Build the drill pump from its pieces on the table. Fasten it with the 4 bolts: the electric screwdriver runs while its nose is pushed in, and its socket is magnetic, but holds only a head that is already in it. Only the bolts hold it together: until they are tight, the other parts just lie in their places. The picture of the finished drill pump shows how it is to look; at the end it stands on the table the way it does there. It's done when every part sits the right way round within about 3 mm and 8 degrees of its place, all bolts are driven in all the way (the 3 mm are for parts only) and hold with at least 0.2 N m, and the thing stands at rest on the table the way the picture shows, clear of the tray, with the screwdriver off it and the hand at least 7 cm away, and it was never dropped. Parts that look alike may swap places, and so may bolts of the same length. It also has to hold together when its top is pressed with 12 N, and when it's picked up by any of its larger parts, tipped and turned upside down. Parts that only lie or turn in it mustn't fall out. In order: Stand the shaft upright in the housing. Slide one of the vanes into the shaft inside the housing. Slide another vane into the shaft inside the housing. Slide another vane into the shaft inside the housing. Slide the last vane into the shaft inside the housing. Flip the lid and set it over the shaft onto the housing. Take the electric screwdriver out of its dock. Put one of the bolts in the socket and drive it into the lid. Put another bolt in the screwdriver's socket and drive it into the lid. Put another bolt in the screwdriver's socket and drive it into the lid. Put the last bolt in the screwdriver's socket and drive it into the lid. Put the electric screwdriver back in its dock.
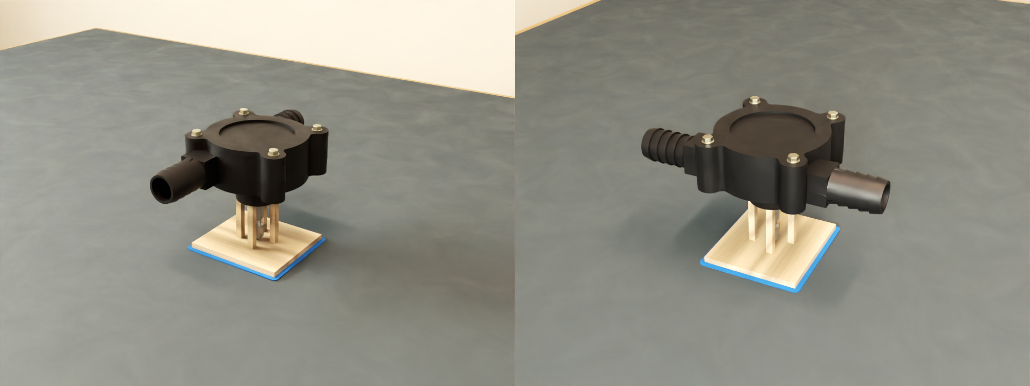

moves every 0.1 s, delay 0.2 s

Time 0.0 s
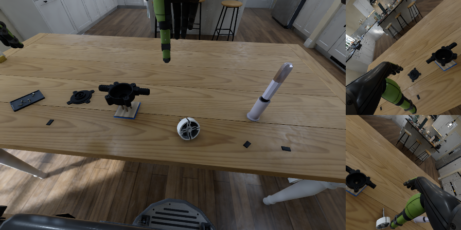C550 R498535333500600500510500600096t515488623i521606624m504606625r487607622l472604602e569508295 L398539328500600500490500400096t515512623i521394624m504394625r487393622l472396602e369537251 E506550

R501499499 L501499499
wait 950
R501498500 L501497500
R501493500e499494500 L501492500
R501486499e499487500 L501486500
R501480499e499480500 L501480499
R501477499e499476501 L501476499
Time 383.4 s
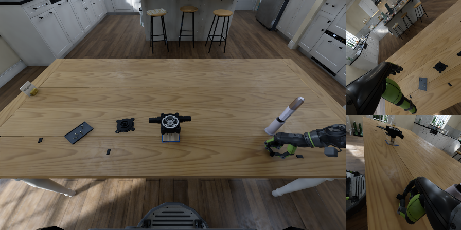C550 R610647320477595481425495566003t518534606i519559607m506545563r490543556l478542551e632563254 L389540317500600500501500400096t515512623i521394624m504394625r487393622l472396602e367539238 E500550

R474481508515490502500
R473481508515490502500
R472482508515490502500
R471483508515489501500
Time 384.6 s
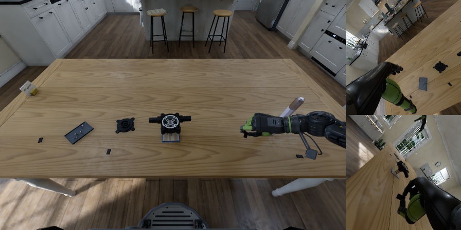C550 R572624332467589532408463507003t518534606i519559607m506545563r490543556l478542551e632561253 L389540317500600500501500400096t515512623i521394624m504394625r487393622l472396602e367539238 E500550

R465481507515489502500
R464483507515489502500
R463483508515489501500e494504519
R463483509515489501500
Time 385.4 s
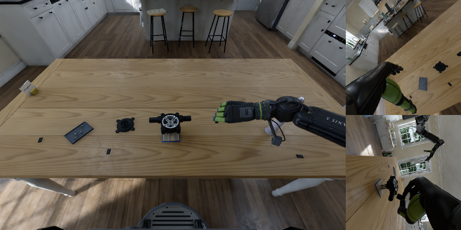C550 R539608340450568554414467461003t518534606i519559607m506545563r490543556l478542551e627566268 L389540317500600500501500400096t515512623i521394624m504394625r487393622l472396602e367538238 E500550

R458490509516490501500
R458494508516490501500
R458499508516491501500
R458503509516492500500
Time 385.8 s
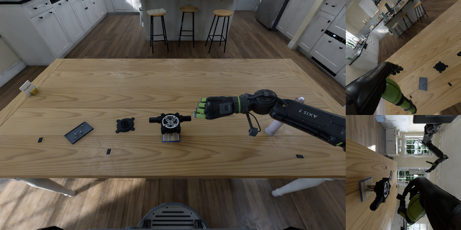C550 R519604344440554559422478441003t518534606i519559607m506545563r490543556l478542551e619571280 L389540317500600500501500400096t515512623i521394624m504394625r487393622l472396602e367538238 E500550

R460510510516492499500
R465516510516493499500
R476522507513495499500
R488525503509497499500
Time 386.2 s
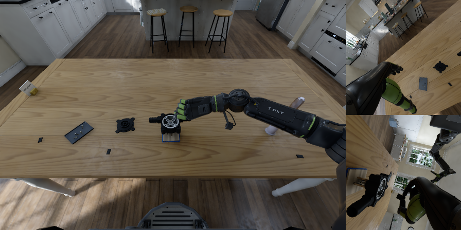C550 R501608349433539563430494429003t518534606i519559607m506545563r490543556l478542551e607579290 L389540317500600500501500400096t515512623i521394624m504394625r487393622l472396602e368538238 E500550

R496522500
R500518498
R501510498
hold
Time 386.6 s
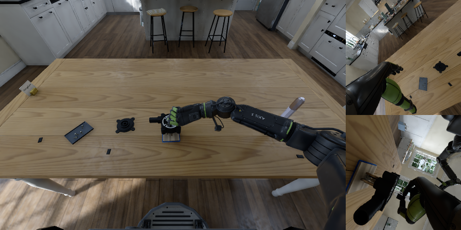C550 R498617350431535564432500427003t518534606i519559607m506545563r490543556l478542551e603586291 L389540317500600500501500400096t515512623i521394624m504394625r487393622l472396602e367538238 E500550

hold
hold
hold
hold
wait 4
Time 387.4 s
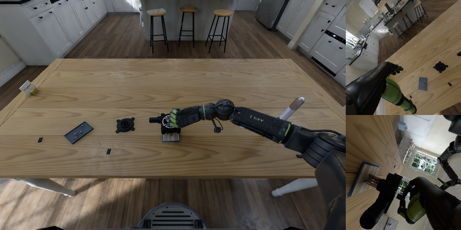C550 R498618350432535564432500427003t518534606i519559607m506545563r490543556l478542551e603586291 L389540317500600500501500400096t515512623i521394624m504394625r487393622l472396602e368538238 E500550

hold
hold
Rt501505498
hold
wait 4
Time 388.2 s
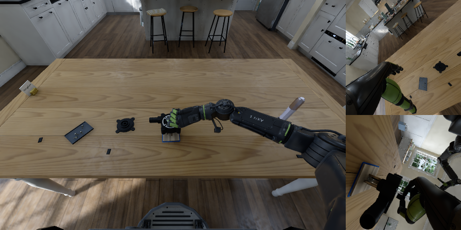C550 R498618350432535564432500427003t518535606i519559607m506545563r490543556l478542551e603586291 L389540317500600500501500400096t515512623i521394624m504394625r487393622l472396602e368538238 E500550

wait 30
R502500501501499500500
R504502502502499500500
R504503502502500501500
R503504500
R501504499501500500500
R500504499
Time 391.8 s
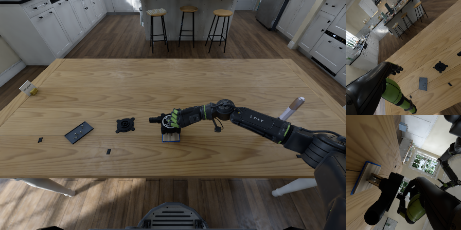C550 R499620351431533564432501426003t518535606i519559607m506545563r490543556l478542551e602588290 L389540317500600500501500400096t515512623i521394624m504394625r487393622l472396602e368538238 E500550

R501505499
R501503499
R501501500
hold
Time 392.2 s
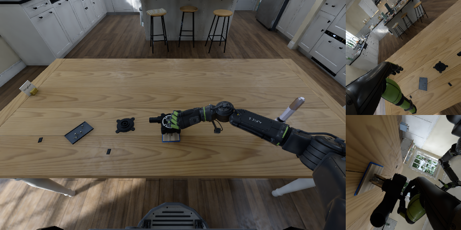C550 R499622351431533564432502426003t518535606i519559607m506545563r490543556l478542551e602589289 L389540317500600500501500400096t515512623i521394624m504394625r487393622l472396602e368538238 E500550

R502499501
R503499501
R504499501
R504500501
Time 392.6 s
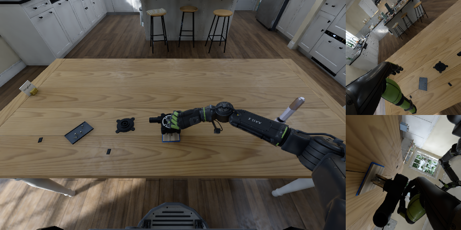C550 R499622352431533564432502426003t518535606i519559607m506545563r490543556l478542551e601589290 L389540317500600500501500400096t515512623i521394624m504394625r487393622l472396602e368538238 E500550

R504500502
R504500502
R503499502
R502500501t500505498
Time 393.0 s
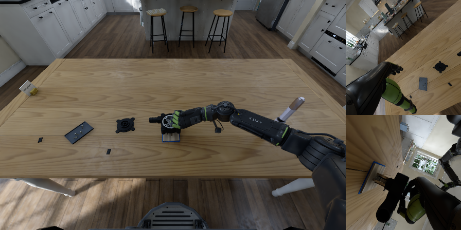C550 R500623353431533564432502426003t518535606i519559607m506545563r490543556l478542551e602589289 L389540317500600500501500400096t515512623i521394624m504394625r487393622l472396602e368538238 E500550

R502500500
hold
R501500499
hold
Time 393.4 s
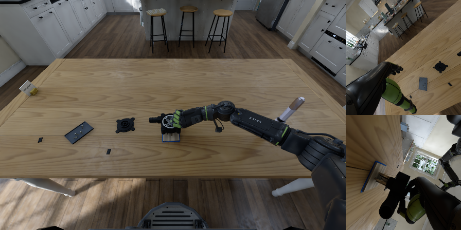C550 R501623353431533564432502426003t518535606i519559607m506545563r490543556l478542551e601589289 L389540317500600500501500400096t515512623i521394624m504394625r487393622l472396602e368538238 E500550

hold
hold
hold
hold
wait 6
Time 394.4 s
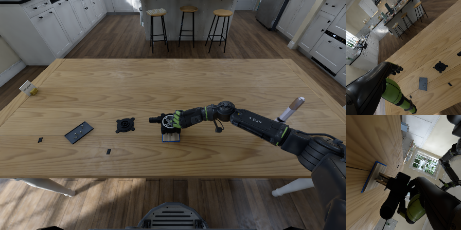C550 R501623353431533564432502426003t518535607i519559607m506545563r490543556l478542551e601590289 L389540317500600500501500400096t515512623i521394624m504394625r487393622l472396602e368538238 E500550

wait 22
Rt500505497
hold
hold
hold
hold
hold
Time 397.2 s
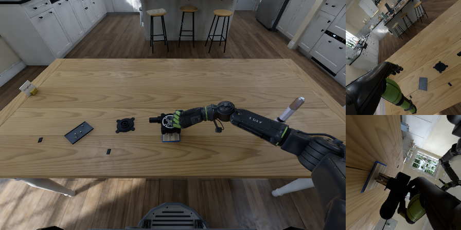C550 R501623353431533564432502426002t518535606i519560607m506545563r490543556l478542551e601590289 L389540317500600500501500400096t515512623i521394624m504394625r487393622l472396602e368538238 E500550

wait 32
Li499500500m500513500r500505501
Li496500500m500539491r500528499l501515506
Li495500500m501556468r501560478l505546502
Li495500500m502546454r502558452l507563477
Lm502522460r504534448l506547454
